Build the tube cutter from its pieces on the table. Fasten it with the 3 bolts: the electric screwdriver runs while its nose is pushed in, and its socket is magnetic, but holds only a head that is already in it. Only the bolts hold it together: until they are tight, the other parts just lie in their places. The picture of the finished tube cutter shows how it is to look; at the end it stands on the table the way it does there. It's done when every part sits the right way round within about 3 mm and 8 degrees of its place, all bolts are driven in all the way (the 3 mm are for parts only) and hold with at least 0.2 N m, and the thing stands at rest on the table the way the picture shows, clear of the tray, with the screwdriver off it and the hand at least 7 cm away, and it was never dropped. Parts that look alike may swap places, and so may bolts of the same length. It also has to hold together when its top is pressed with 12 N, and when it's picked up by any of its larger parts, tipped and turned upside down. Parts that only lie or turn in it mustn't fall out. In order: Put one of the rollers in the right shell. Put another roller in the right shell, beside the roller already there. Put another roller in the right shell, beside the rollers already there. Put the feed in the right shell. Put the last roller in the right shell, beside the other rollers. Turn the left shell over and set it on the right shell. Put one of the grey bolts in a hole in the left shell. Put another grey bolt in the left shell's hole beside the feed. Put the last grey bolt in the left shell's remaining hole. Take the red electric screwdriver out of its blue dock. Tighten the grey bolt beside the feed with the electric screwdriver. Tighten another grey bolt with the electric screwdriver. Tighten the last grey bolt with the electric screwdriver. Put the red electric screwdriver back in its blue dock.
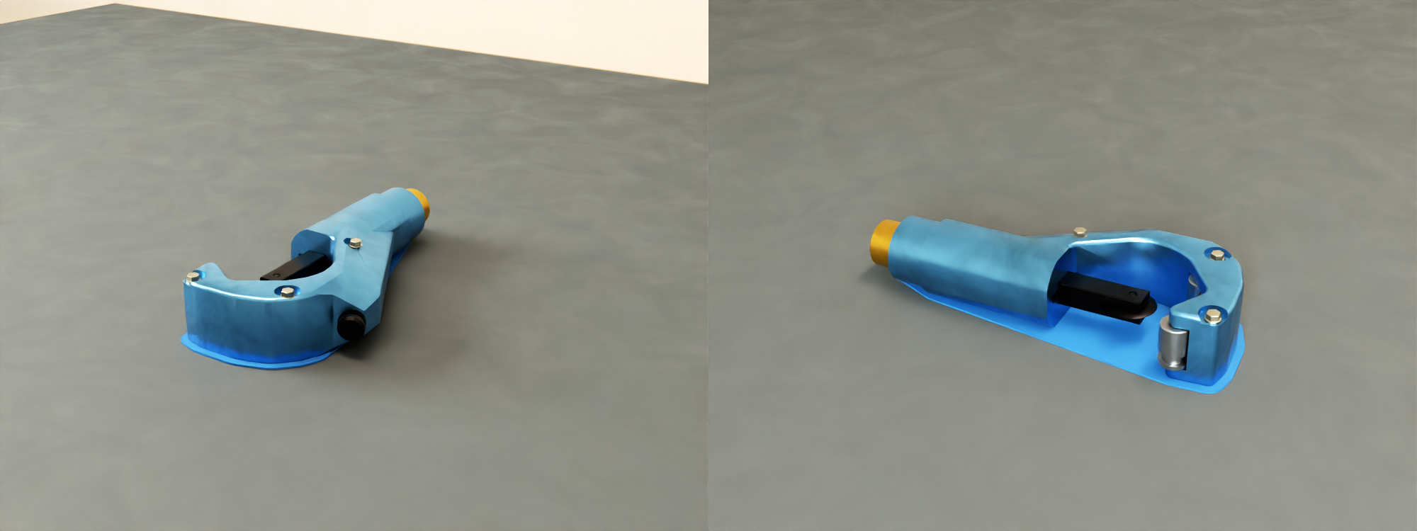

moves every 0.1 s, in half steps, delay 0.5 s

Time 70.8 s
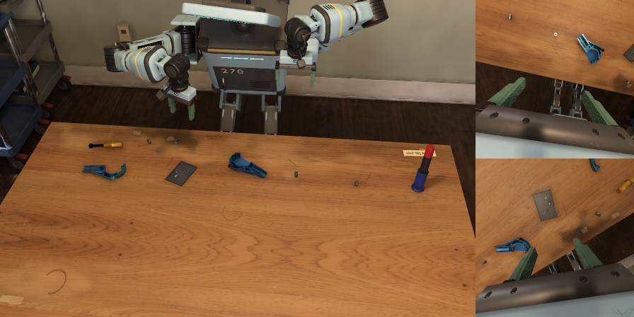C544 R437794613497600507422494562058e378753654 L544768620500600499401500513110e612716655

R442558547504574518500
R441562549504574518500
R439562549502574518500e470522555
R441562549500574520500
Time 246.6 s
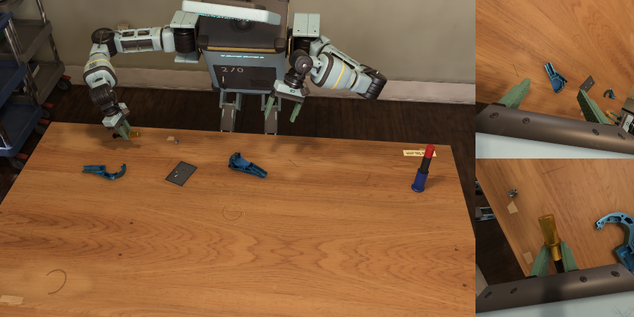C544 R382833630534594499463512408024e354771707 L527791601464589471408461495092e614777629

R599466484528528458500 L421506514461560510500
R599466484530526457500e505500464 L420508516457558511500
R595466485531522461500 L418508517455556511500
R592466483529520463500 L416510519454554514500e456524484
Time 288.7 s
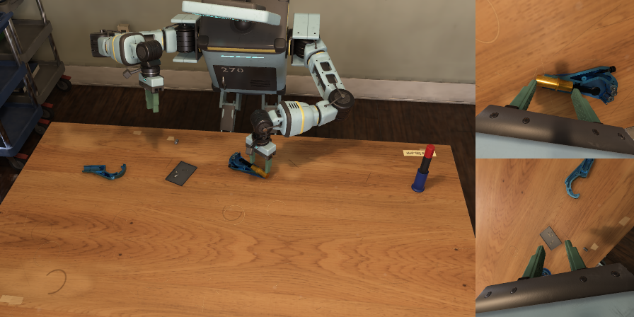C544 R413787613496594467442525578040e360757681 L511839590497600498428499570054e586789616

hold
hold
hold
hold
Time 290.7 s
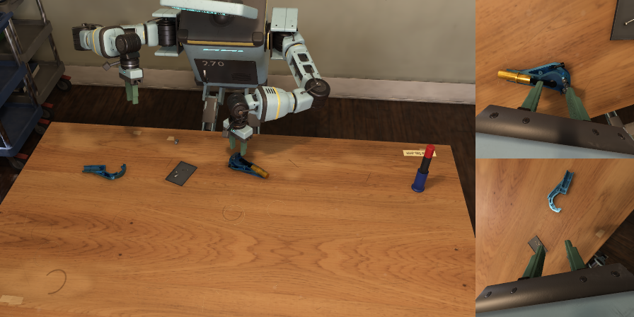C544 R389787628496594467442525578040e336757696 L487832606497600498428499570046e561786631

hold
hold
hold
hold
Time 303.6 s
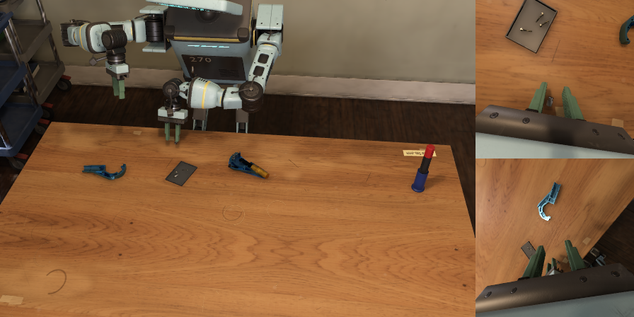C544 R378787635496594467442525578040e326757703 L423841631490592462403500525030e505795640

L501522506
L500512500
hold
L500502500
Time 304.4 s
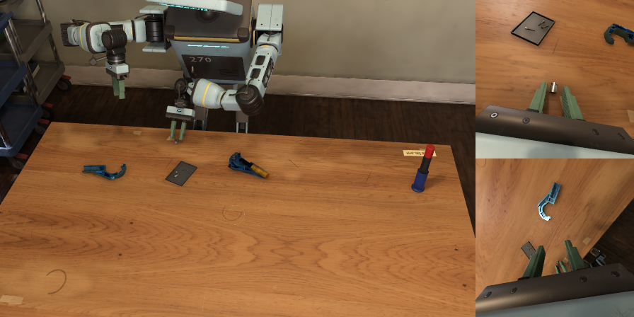C544 R378787635496594467442525578040e326757703 L425848641481570431403500526030e503801642

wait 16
L500502500
L502506500
L502506500
L500506500
L500506500
L500506500
L500506500
L500506500
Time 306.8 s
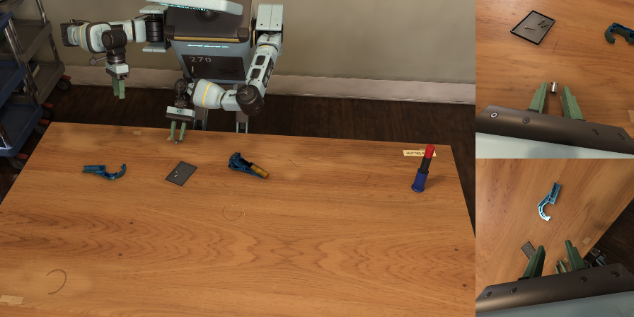C544 R378787635496594467442525578040e326757703 L425849641481570431403500526030e504801642

hold
L500500500
hold
hold
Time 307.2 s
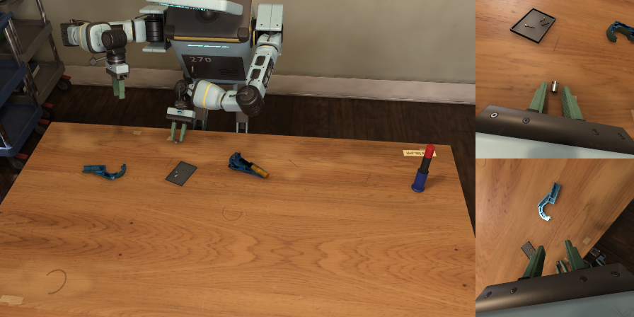C544 R378787635496594467442525578040e326757703 L426850641481570431403500526030e504802643

hold
hold
hold
L500500500500500500470
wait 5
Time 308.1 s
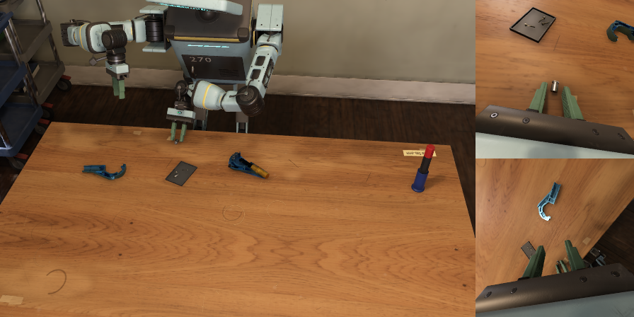C544 R378787635496594467442525578040e326757703 L426850641481570431403500526030e504802643

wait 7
L500498500
L500490500
L505480497501498504500
L525474491509492516500
L546472485518486529500
L563478477527478541500e614516489
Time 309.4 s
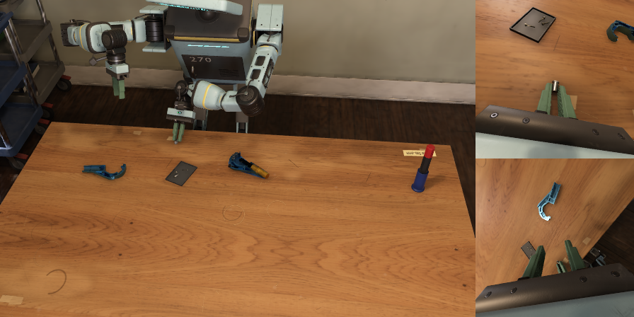C544 R378787635496594467442525578040e326757703 L426850641481570431403500526013e504802643

L574482471535472550500
L574486471541470551500
L572488473545468548500e634520526
L568490474546466544500
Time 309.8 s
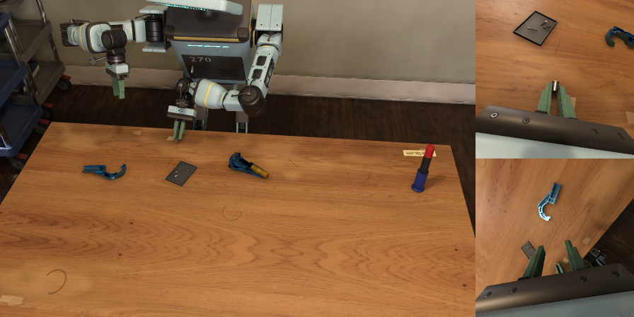C544 R378787635496594467442525578040e326757703 L429846639478572434403490522013e513803640

L566490474547466541500
L566488474551466539500e605498542
L566488474554466536500
L564490475556466533500
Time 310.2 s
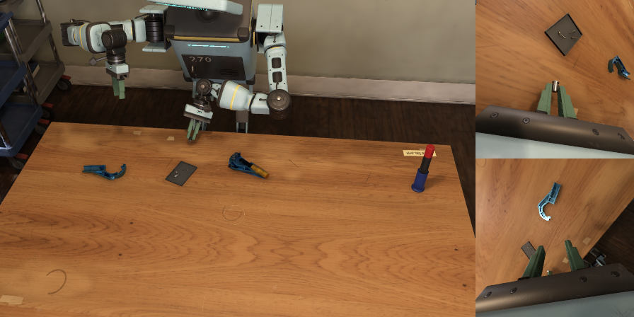C544 R378787635496594467442525578040e326756703 L443842634465577447409458498013e536807642

L564490475557468529500
L568490474560468524500
L570490473562468522500
L574490473561468518500
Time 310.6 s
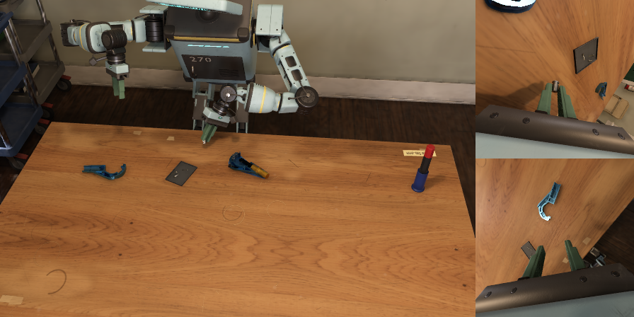C544 R378787635496594467442525578040e326757703 L460839628449580468436440452013e566808652

L574494473558472515500e533480522
L564500475549478510500
L549508480536486505500
L527516490519494502500
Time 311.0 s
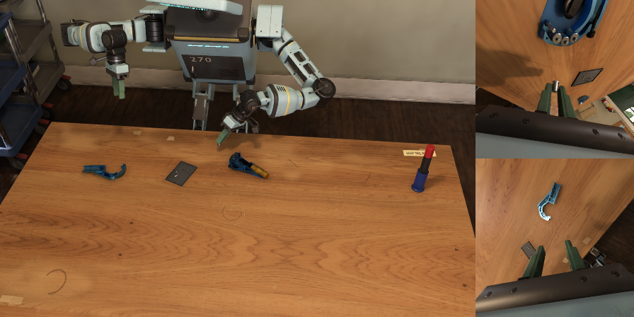C544 R378787635496594467442525578040e326757703 L475837622438578489464460416013e580805661

L508518498
L500512502
L500504500
hold
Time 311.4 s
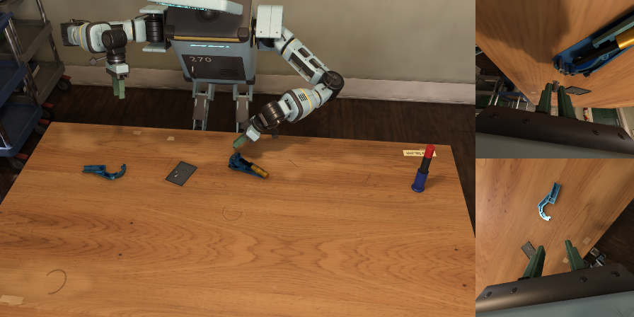C544 R378787635496594467442525578040e326756703 L490837616431572506485495401013e585802664

hold
hold
hold
hold
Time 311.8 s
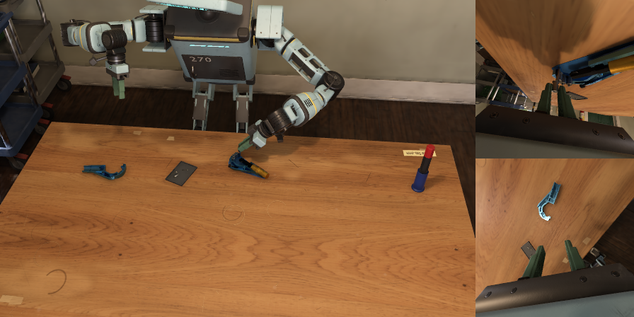C544 R378787635496594467442525578040e326756703 L492840615431571509487500401013e585803665

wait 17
L500502500
L498504498
L498504498
L500504498
hold
L500502500
L500502500
L500504500
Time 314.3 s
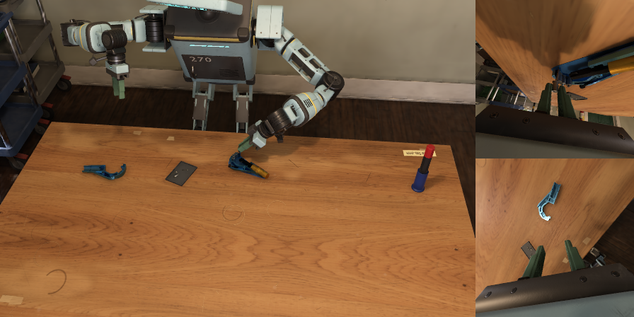C544 R378787635496594467442525578040e326756703 L492840615431571509486500401013e585803665

hold
L498504500
hold
L498504500
L498504500
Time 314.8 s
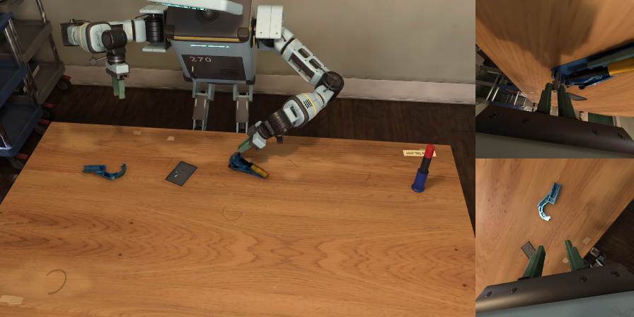C544 R378787635496594467442525578040e326756703 L492841615431571509487499401013e584803665

L498506500
L498508502
L498510502
L500510502
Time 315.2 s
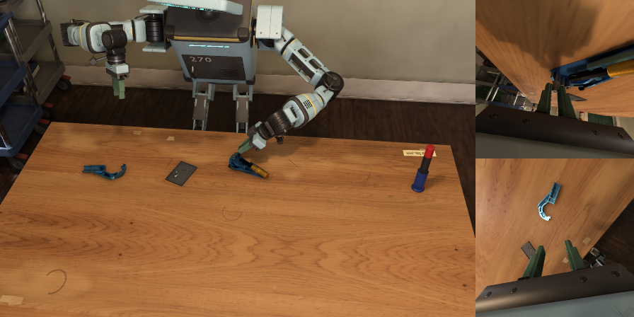C544 R378787635496594467442525578040e326756703 L492842615431572509487499401013e584804665

L500510500
L498512500
L498512500
L498512502
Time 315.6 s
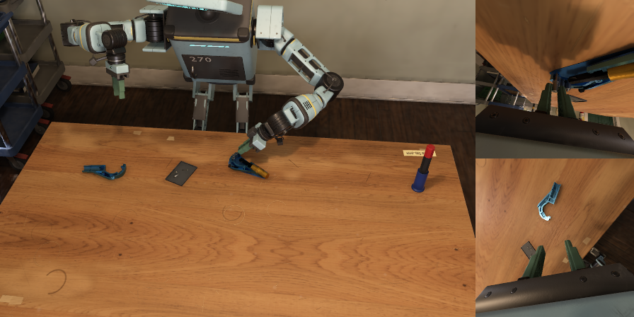C544 R378787635496594467442525578040e326756703 L492843615431572509487499401013e584804665

hold
hold
hold
hold
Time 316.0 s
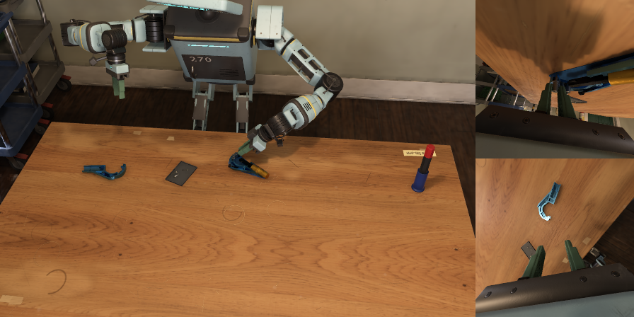C544 R378787635496594467442525578040e326756703 L492845615430571509487499401013e584805665

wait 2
L498502500500500500515
L498502500500500500505
hold
L500498500
hold
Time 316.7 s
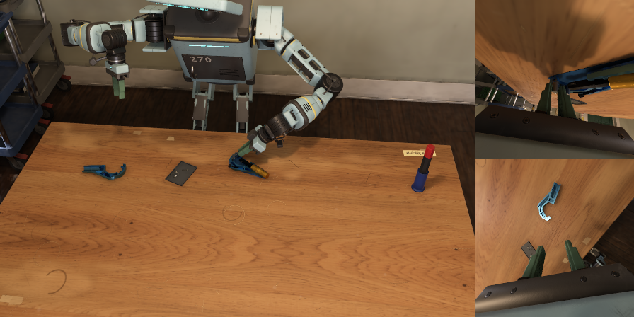C544 R378787635496594467442525578040e326756703 L492846615431571509487499401013e584805665

hold
hold
hold
hold
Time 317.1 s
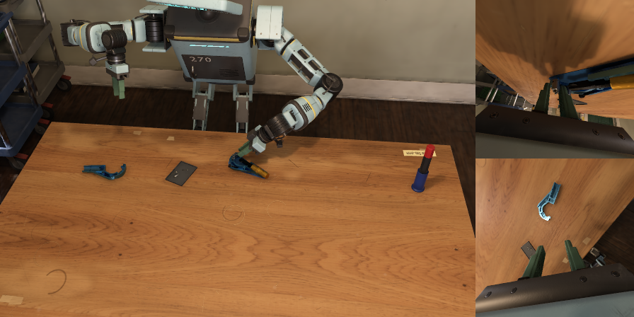C544 R378787635496594467442525578040e326756703 L492846615431571509487499401018e584805665

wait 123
R498504498500500500514 L500496500
R494510493502502500500 L500486500
R485520485504506497500 L506470499495502497522
R475534477505510495500 L515452501488504492500
R465550468507514494500 L527436503478510484500
R459562459509518494500 L543422501469514476500
R454568454511522494500 L553416501461518469500
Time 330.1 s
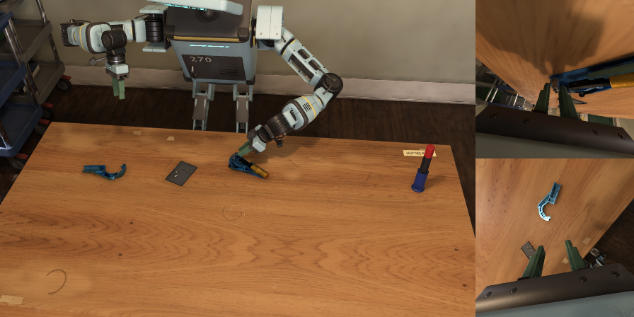C544 R378788634496594467443525578054e326757703 L492844615431571509487499401018e584805665

R451572451513526491500 L560412502458524464500
R451572451515526493500 L560412502459526459500e515438495
R453572450515526493500e517516464 L559412500462528455500
R453572450513528493500 L561412500466528452500e502446487
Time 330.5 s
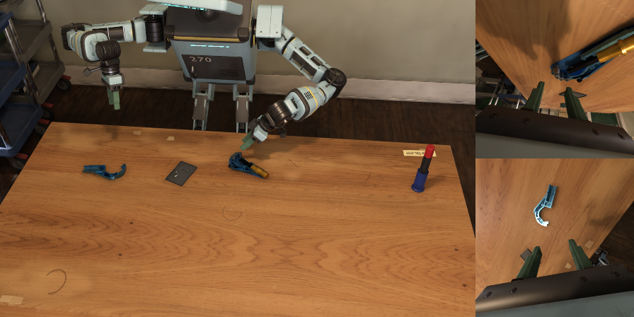C544 R371798627497596473453522585054e326761701 L498831615440580501479485403040e588797665

R451572449513528495500e523518454 L561410500468528453500
R452574453516526497500 L558420503475526456500e498464488
R453562448512526498500 L551420500480522463500
R456566456510522498500 L539442500489516474500
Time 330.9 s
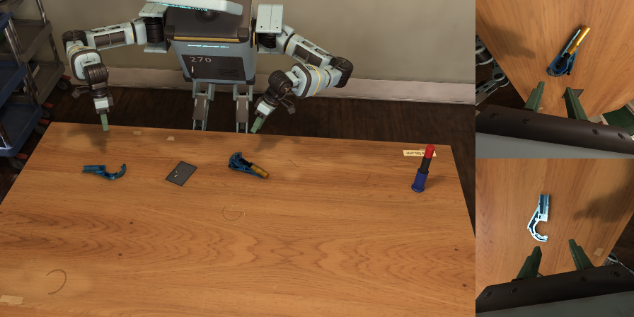C544 R361812618498599483469515594054e327765697 L509814615461591485458468415040e592787665

R463564467508516498500 L525466501494508483500
R474548475506510499500 L514480499498504490500
R487532486502506502500 L506492501
R495518495
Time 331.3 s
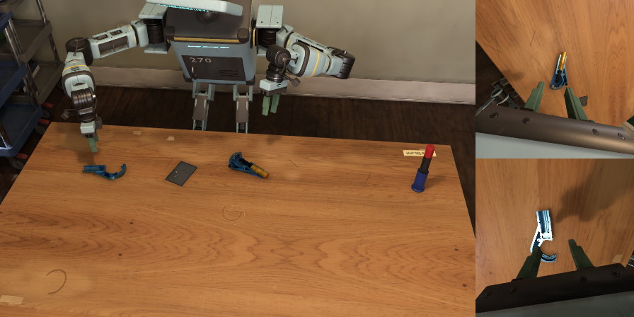C544 R350827607500600494490506599054e333769686 L522794616487594468432469434040e592776663

R498510500 L500500500
hold
hold
hold
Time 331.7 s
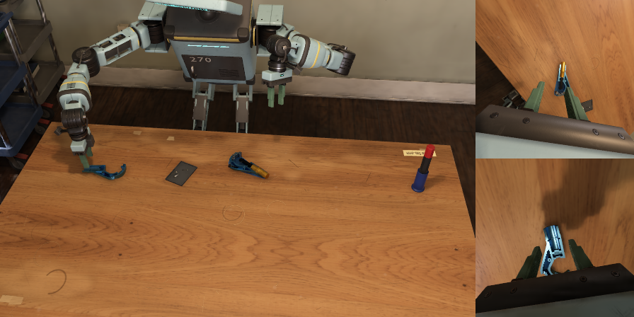C544 R343840600502600501501499600054e340774677 L527787616496594465425474439040e592771662

hold
hold
hold
hold
hold
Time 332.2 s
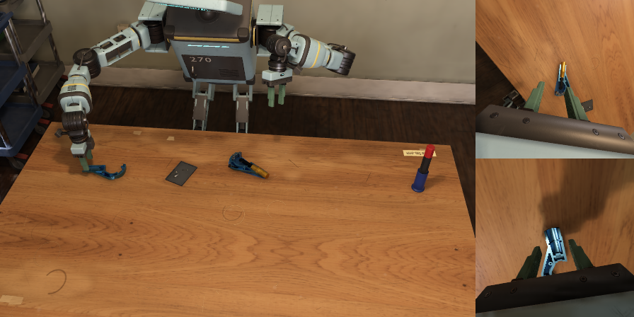C544 R343842600501600500501500600054e341775676 L527787616496594465425475439040e592771662

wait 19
R500504500
R500512500
R500524500
R500536500
R498536500
R498526500
R500516502
hold
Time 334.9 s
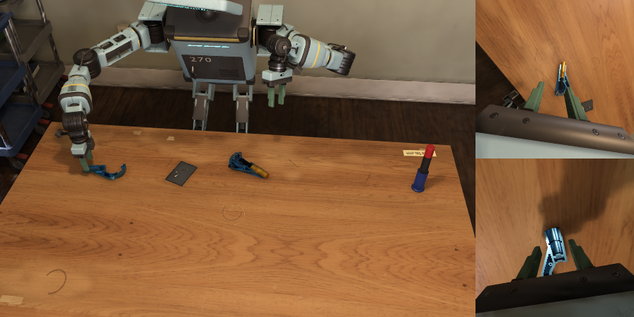C544 R343843600501600500501500600054e341776676 L527787616496594465425474439040e592771662

hold
R500500498500500500460
R500500498500500500460
R500500500500500500460
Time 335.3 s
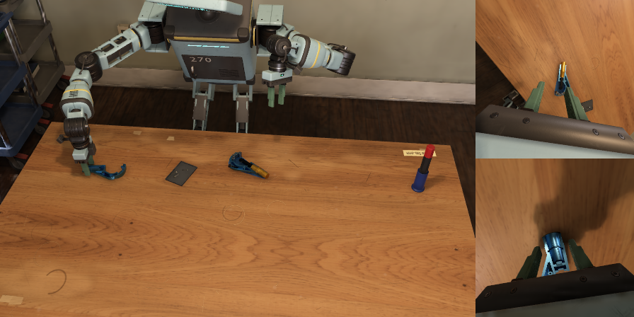C544 R343850600501600500501500600054e342779675 L527787616496594466425475439040e592771662

R498500500500500500463
hold
hold
hold
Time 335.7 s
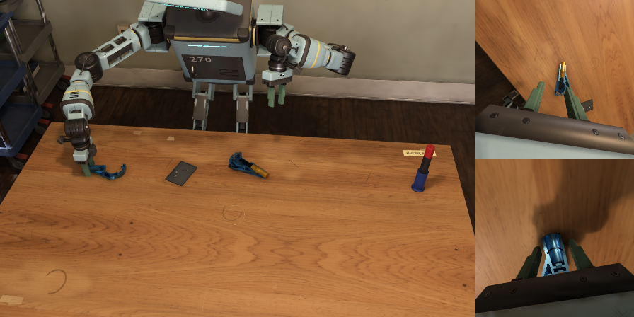C544 R343850600501600500501500600044e342779675 L527787616496594465425474439040e592771662

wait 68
R500498500
R500492500
R500484500
R502470502
R502460502
R502464500
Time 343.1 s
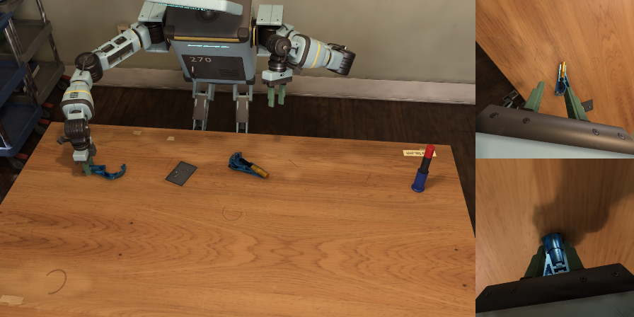C544 R343850600501600500501500600035e342779675 L527787616496594465425474439040e592771662

R502476500
R500488500
hold
hold
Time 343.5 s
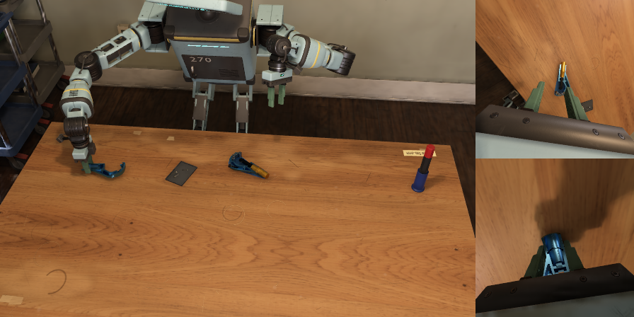C544 R343847600500600500501500600035e341778676 L527787616496594466425475439040e592771662

hold
hold
hold
hold
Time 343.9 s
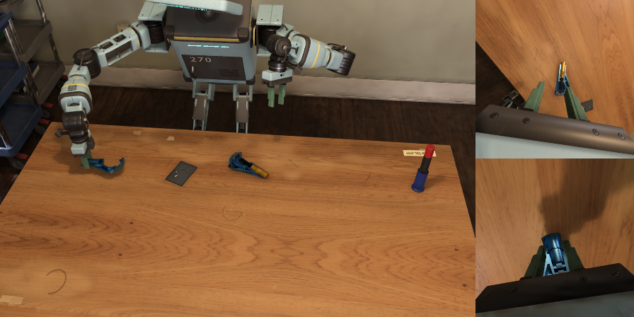C544 R343842600500600500501500600035e341775676 L527787616496594465425474439040e592771662

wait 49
R502498500500500498500
R506496501499498496500
R513490502496494493500 L498500500500500500510
R524480499493490485500 L490498500500502502500
R538472498491486477500 L477494499501506506500
R555462497485480468500 L454492497505510515500
R567452497480476463500 L434490495509516523500
R579444496475472458500 L411486492513524532500
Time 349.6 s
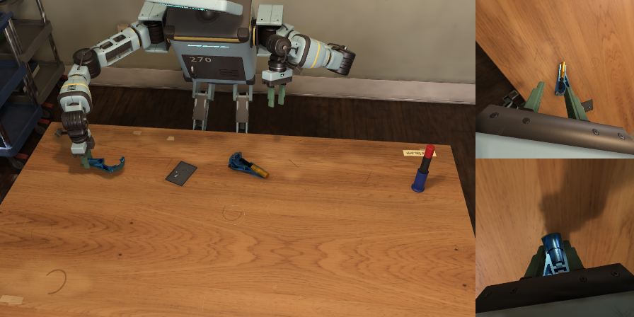C544 R344841600503600499499501600035e340775677 L527787616496594466425474439040e592771662

R587440496470472455500 L394482491515530542500
R587438496468472455500 L386480491516534550500e461524467
R587436496465472456500 L384478493515536554500
R587434495463474457500 L384478493514536556500
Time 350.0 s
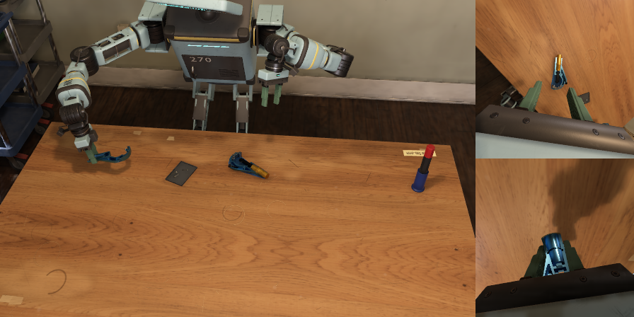C544 R353834600521597492488511599035e338775680 L520786615487594469424470443050e590772660

R585436497461478457500 L384480493512534559500
R587436496457480458500 L384478493510534561500
R585440497457482460500 L389478494508532560500
R587438495455484460500e506536501 L389478494508528558500
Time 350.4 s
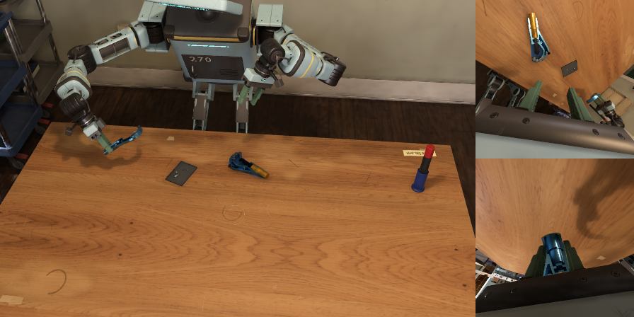C544 R374819598557579477475543587035e333778687 L493781613446584490426447458050e579777650

R584438493456488462500 L392478493507524554500
R581440496456492464500 L393480495506522552500
R573446497458494466500 L395482497506518548500e398544492
R559456498466496472500 L406488501504514538500
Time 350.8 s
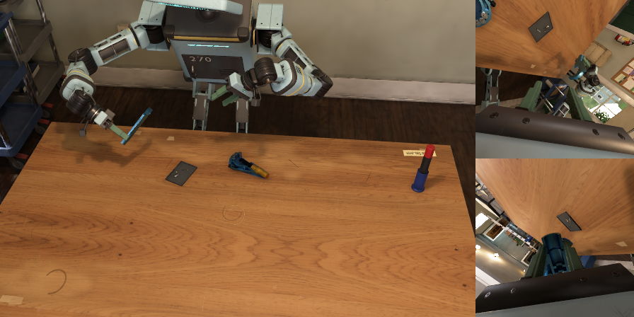C544 R393805598582548468481575564035e332785690 L468777612416552514446421470050e564791644

R545466499473498479500 L426492507501508524500
R533476501483500485500 L451496510500504512500
R518484500490500490500 L471500508
R508492500495500495500 L487502505
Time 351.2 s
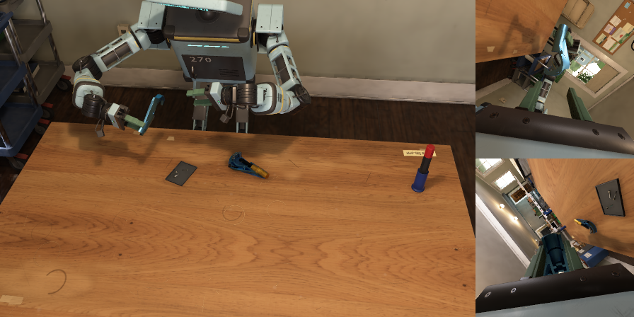C544 R411792596592513464500594534035e336795689 L444772611407516532475407472050e542803640

R504498501 L494500501
hold
hold
R500500500
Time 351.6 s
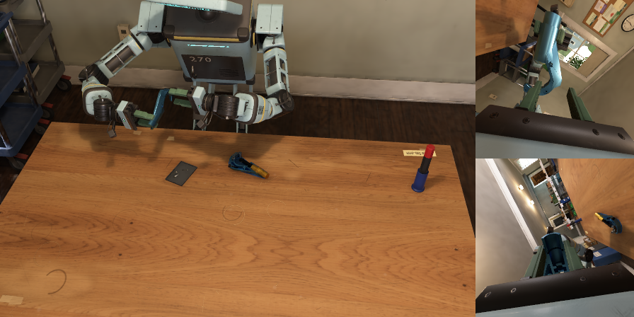C544 R418786596593496464511597519035e340802687 L432771612407505536484405473050e531805640

hold
hold
hold
hold
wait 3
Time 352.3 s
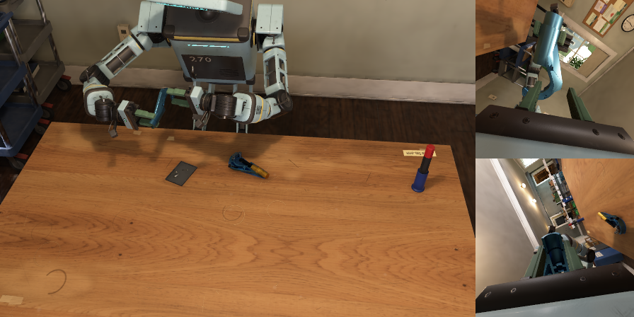C544 R418786596593496464512598519035e340802687 L431771612407505536484405473050e530805640

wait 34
L498500502
L493498504
L483498508
L472498512
L466500515500502500500
L474500511
L483500506
hold
hold
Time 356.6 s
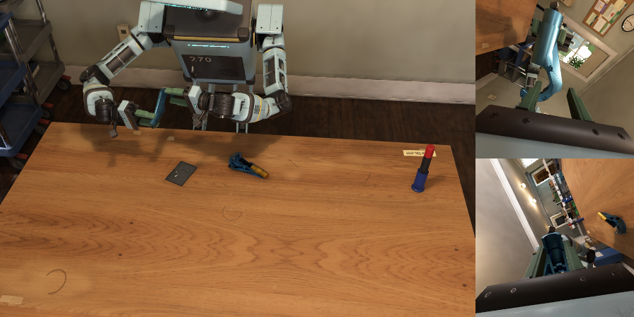C544 R419786596593496464512598519035e340802687 L427771614407505536484405473050e528805640

L500500500500500500460
L500500500500500500460
L500500500500500500460
L500500500500500500467
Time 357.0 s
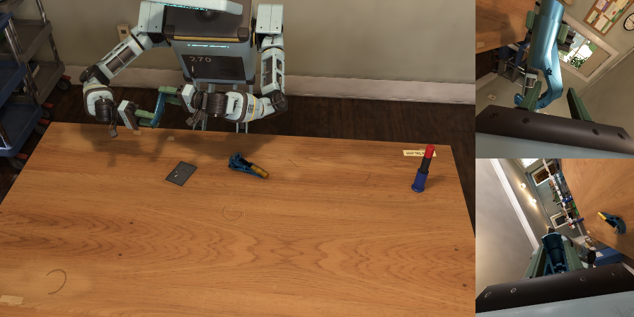C544 R418786596593496464512598519035e340802687 L423771616407505537484405473050e525805640

hold
hold
hold
hold
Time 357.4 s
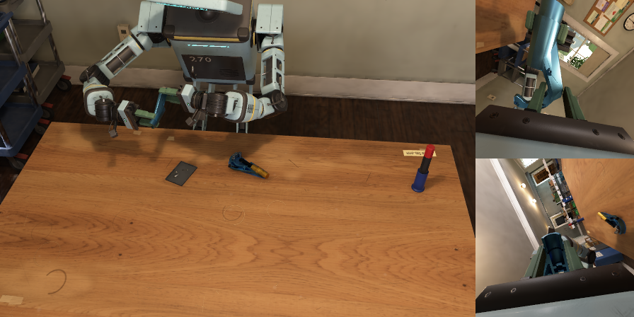C544 R418786596593496464512598519035e340802687 L423771616407505537484405473031e525805640

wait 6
R500500500500500500515
hold
hold
hold
R498500500
R491500504
R478502511500500502490
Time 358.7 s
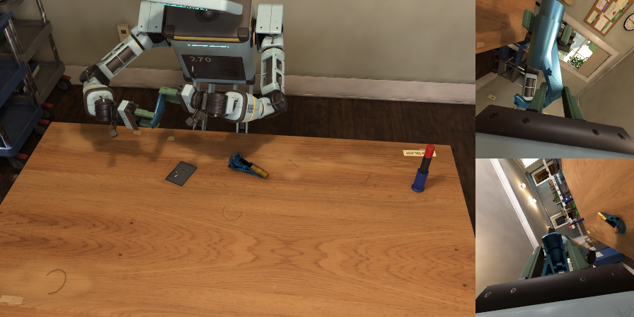C544 R418786596593496464512598519050e340802687 L423771616407505537484405473030e525805640

R459502521504504509500
R443502532509508523500 L502500502
R438502545517516543500 L506504501502500498500
R438502556525522560500 L512512498503500493500
R441500559528524566500 L523522493502498487500
